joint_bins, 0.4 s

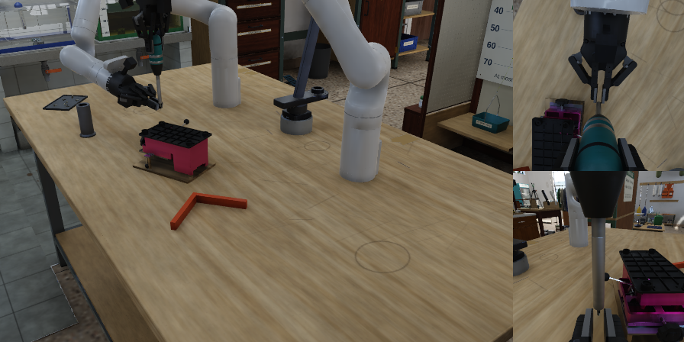R joints -33 67 -34 99 -29 69 142, 401 -159 121, -41 87 -27, 91 42 0, 10. L joints 59 37 10 56 -6 87 9, 389 -134 294, 0 1 -100, -87 -50 0, 36. Camera 906 1118 586, -50 -74 -46, -83 56 0

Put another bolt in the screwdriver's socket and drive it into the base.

124 120 134 118 134 143 114 30 123 123 128 133 129 128 133 79
